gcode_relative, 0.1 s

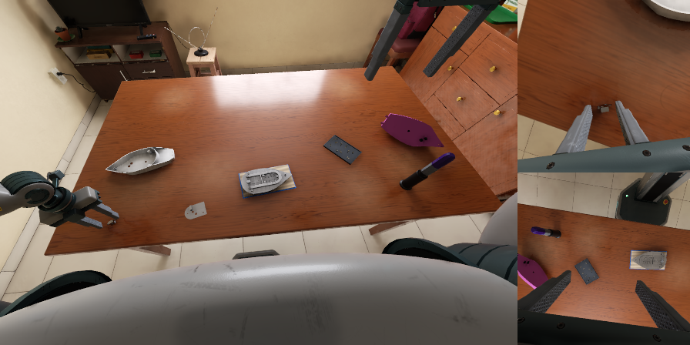R 486 -355 457, 0 0 -100, 0 100 0, 128. L 359 520 33, -1 -1 -100, 51 -86 1, 47. Base. Camera 121 -6 694, 50 -5 -86, -9 -100 0

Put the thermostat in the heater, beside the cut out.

T2 G91 G1 X0.3 Y-0.4 Z-1.9 A0.2 B-0.3 C0.0 S46.6
